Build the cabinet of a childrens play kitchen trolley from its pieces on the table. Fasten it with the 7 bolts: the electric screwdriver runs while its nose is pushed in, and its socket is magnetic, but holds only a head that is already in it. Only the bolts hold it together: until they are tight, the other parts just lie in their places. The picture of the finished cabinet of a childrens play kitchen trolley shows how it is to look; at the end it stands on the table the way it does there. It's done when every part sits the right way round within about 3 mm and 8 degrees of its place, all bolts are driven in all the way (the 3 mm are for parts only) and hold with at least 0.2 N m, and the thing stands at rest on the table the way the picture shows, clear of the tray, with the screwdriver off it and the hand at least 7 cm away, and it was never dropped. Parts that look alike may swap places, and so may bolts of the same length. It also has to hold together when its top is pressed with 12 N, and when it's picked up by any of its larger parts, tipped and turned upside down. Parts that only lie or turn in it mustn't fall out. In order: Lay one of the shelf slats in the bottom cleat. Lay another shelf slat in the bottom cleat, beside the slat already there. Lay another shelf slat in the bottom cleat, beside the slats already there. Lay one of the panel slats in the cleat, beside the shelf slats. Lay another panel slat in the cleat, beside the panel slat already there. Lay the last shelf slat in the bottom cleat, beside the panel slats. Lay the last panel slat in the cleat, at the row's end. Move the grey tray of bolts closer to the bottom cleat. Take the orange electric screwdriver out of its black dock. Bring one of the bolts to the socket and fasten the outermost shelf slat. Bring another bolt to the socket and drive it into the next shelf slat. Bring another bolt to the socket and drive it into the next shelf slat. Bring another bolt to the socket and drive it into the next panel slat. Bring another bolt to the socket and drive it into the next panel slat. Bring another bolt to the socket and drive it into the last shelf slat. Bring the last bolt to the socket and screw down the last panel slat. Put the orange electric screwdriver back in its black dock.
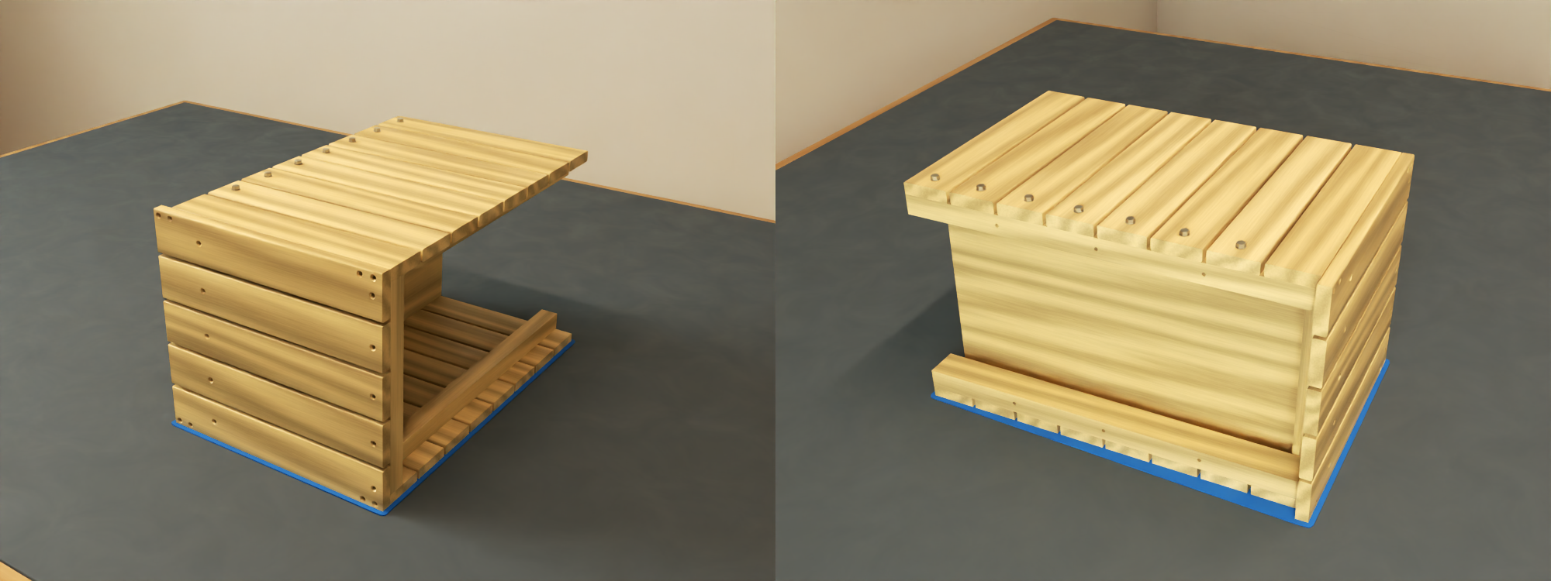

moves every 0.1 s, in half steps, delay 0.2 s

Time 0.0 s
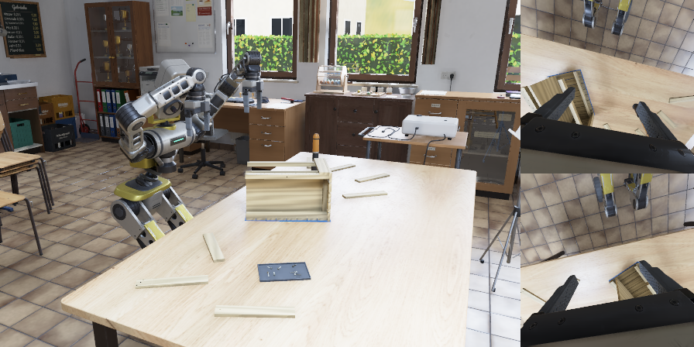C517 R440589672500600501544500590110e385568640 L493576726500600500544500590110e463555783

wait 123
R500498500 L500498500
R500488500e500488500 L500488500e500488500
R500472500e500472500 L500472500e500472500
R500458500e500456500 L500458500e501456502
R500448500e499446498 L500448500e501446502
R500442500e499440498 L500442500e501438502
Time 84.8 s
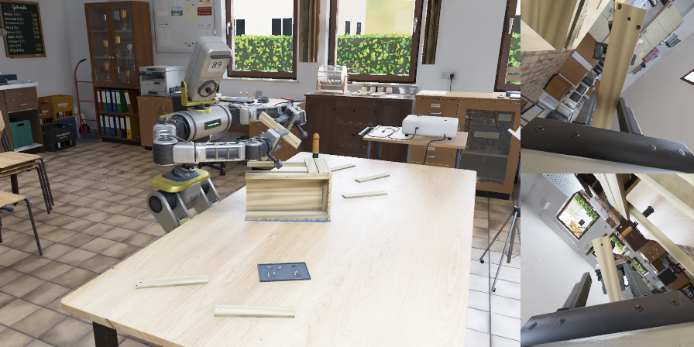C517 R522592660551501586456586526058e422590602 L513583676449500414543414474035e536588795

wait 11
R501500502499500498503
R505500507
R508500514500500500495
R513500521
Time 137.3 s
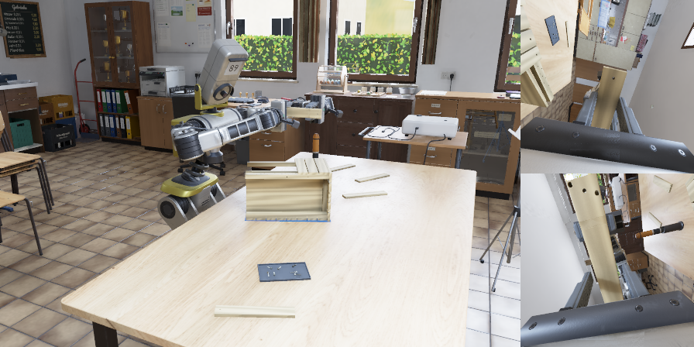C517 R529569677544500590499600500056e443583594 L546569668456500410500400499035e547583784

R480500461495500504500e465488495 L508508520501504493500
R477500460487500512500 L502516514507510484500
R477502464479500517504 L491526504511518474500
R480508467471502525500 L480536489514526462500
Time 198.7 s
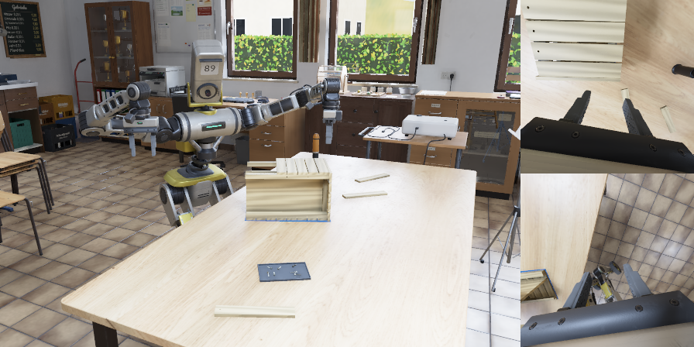C517 R395597618500600500400500496057e345575651 L566600674500600500525500597057e553564746

R491500504 L494500490 B483501424
R501498502 L502500499 B484501427
R507500497 L509500507 B485501432
R514500492501498502500e507498486 L513500512499498498500 B487501438
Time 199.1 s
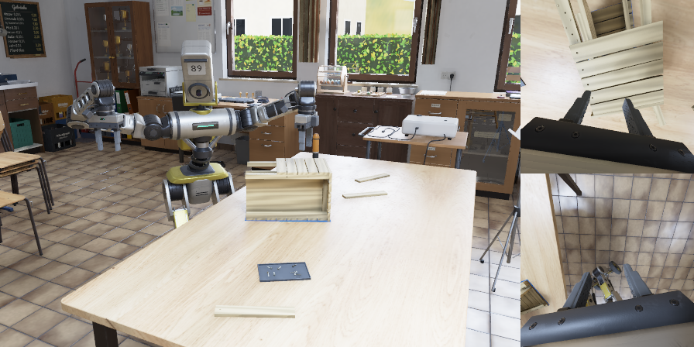C517 R360597639500600500402500521057e320574684 L540600649500600501549500587057e544564721

R521500487500496500500 L520500518499496498500 B489501447
R525500481500494500500e512494476 L527500524500494500500 B491501457
R531498476500490500500 L536502529501490502500 B493500469
R534500473500490500500 L539502532499490503500 B496500480
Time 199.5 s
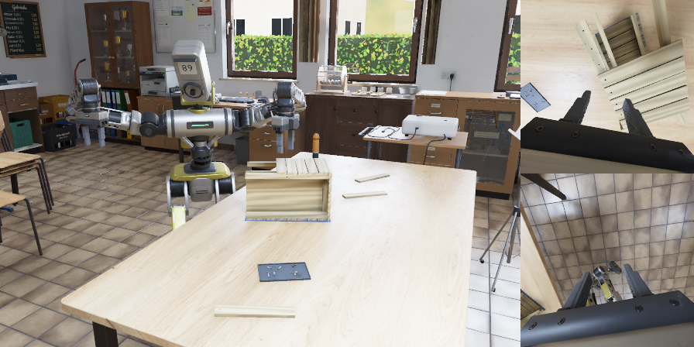C517 R343597656500600500407500536057e309574709 L522600639501600500562499579057e536564708

R537500470500490500500e518482469 L542500533500490500500
R537500470500490500500 L541500531500490500500
R529500475500492500500 L532500526500492500500
R516500487 L518500518500496500500
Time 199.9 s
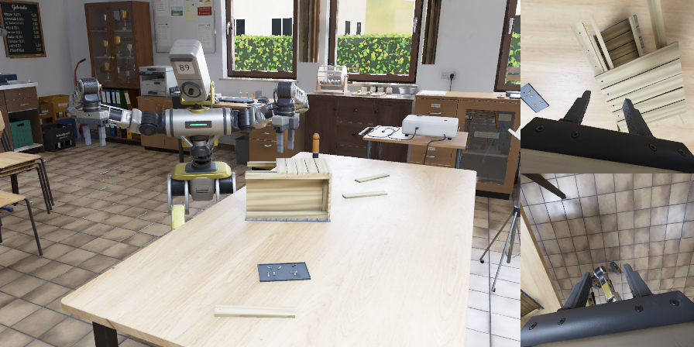C517 R345597656500600500406500534057e309570713 L525600643500600500560500580057e539565710

R507500495500498500500 L508498508
L503500501
hold
R500500500
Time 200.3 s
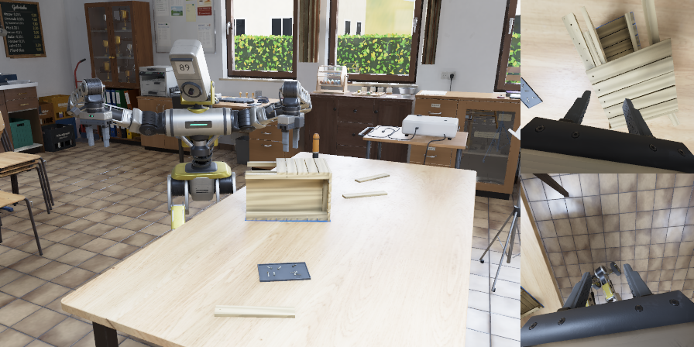C517 R348597653499600500405499531057e311568709 L529600646500600500557500582057e543566714

R502500499 L501500502
hold
R500500500 L500500500
B498500501
R503500497500498500500 L503500503500498500500 B489500509
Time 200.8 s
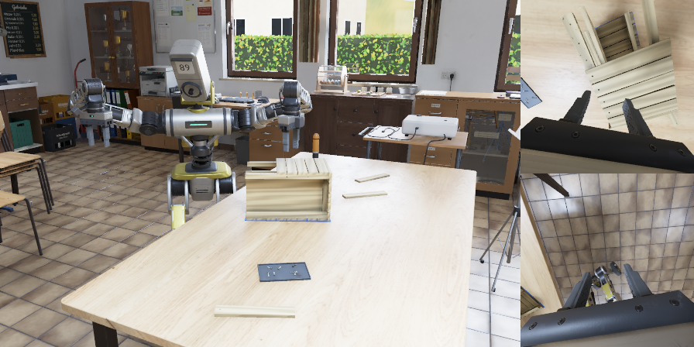C517 R349597653499600500405499531057e311568709 L529600646500600500557500582057e543566714

R517500489500496500500 L518500517500496500500 B475499522
R534496484500492500500 L533498534500492500500 B460499535
R542496481498490501500 L539498542498490501500 B450498543
R534500484498492501500 L532498536498492501500 B448498544
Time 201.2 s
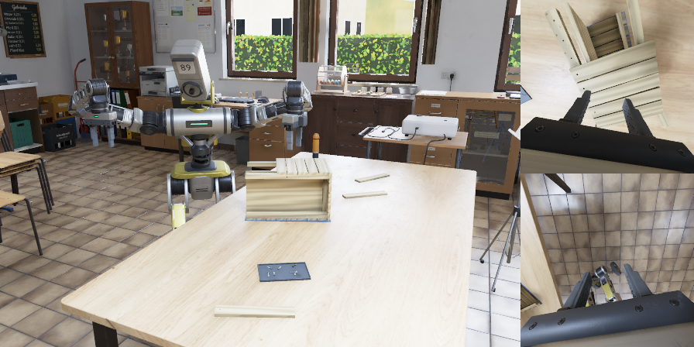C517 R355598654499600501403499524057e313567709 L535600660500600500552500585057e545567723

R518500492 L514498518500496500500 B455498538
R496502500 L495500493502500499500 B468499527
R474502504500506500500 L480502472502506499500 B485500514
R459502510502510499500 L469502456502510499500
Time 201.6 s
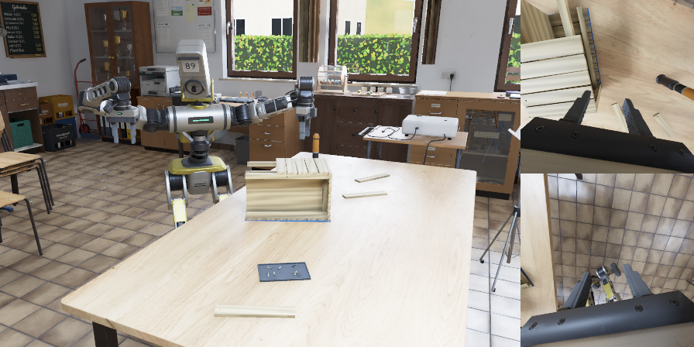C517 R370597665499600500400499508057e321564712 L547600700500600499537501593057e548568766

R460504514502510499500 L471502456500510500500
R470502512500506500500 L479502470500506500500
R484498509 L488498487
L496500495
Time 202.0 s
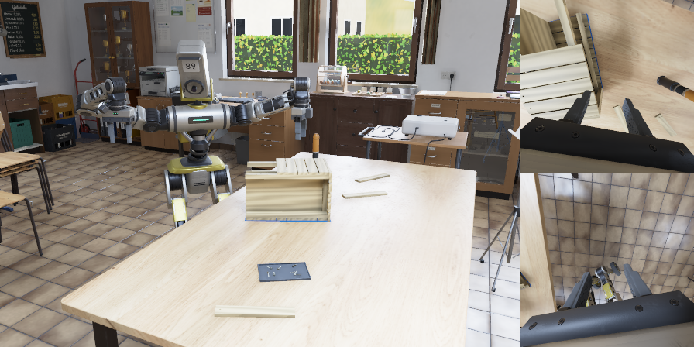C517 R364598668499600500401499512057e317567716 L542600696500600500541500591057e544567766

hold
hold
hold
hold
hold
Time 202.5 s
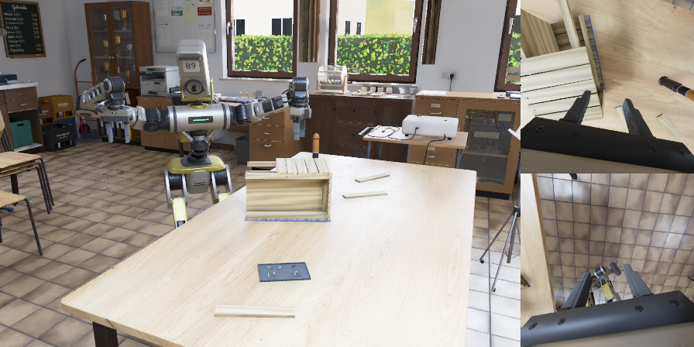C517 R363597669499600500401499513057e316568717 L541600695500600500541500591057e543567764

B501500501
R504500498 L504500505 B509500508
R516500491500496500500 L512500514500496500500 B523500520
R534502482500492500500 L524502527500492500500 B539501532
R541502479501490502500 L530504535501490502500 B550502541
R538500482500492500500 L526502537501492502500 B555502546
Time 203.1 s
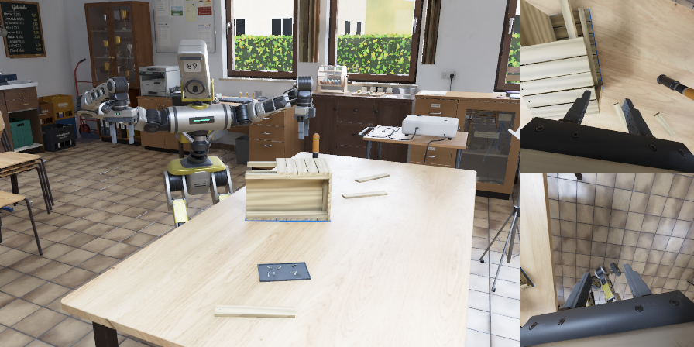C517 R371597660499600500400499507057e320567710 L548600696500600500536500593057e546567764

R526500489500494500500 L515500526500494500500 B553502544
R507500497 L502500510 B544502537
R489500505500502500500 L494500490502502499500 B530501526
R470498512499506498500 L487498473500508500500 B514500513
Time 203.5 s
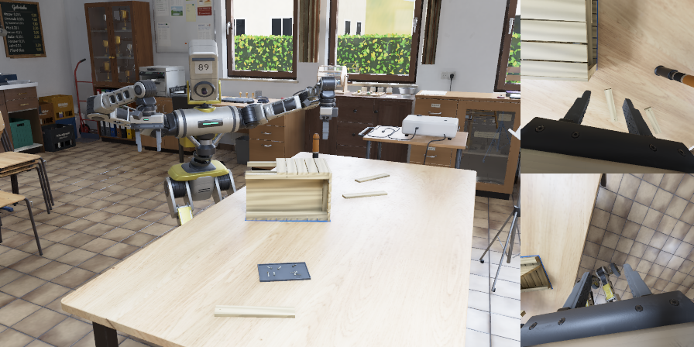C517 R404598631499600500401499488057e345564673 L571600699500600500518500598057e558569767

R456498514499510498500 L479496459500510500500
R455498512500510500500 L477496460499508498500
R473500507500506500500 L486500471499506498500
R489500505 L496502484500504500500
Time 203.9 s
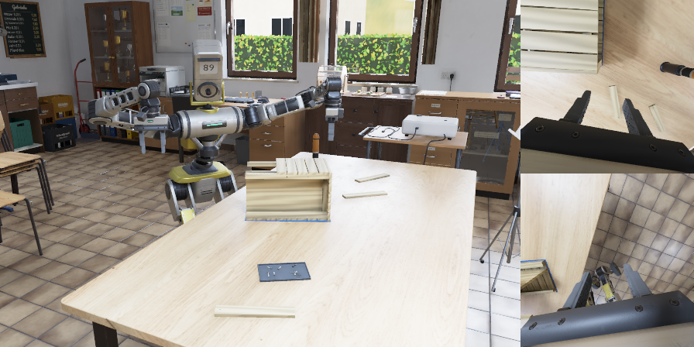C517 R404597627499600500401499490057e349567663 L572600692500600500520500598057e560568760

R494500502500502500500 L497500493
hold
L500500500
hold
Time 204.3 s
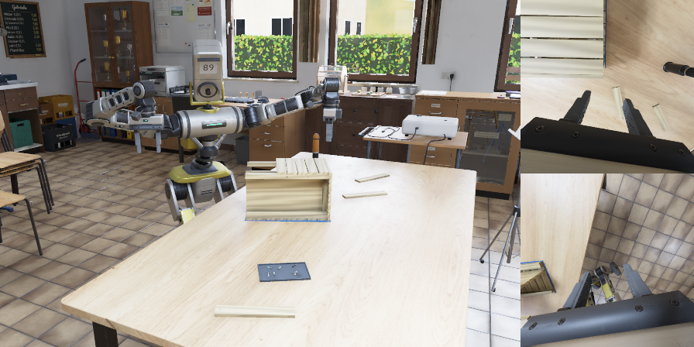C517 R401597628499600500400499492057e346568665 L571600689500600500522500598057e559567757

hold
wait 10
L504504505500498500500
L510508513500496500500
L520520528500492500500
